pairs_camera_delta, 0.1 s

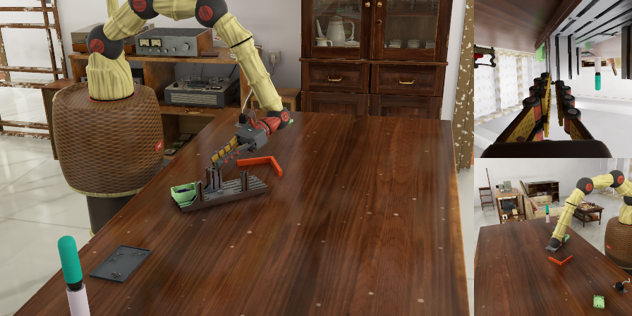R -59 9 1791, -71 52 -47, 66 27 -70, 6. Base. Camera 809, -4 -92 -39

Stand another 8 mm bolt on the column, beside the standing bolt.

position x=+1 y=+0 z=+0 rotation rx=+0.0 ry=+0.0 rz=-0.2 grip=+6 | base forward=+0 left=+0 turn_left=+0.0
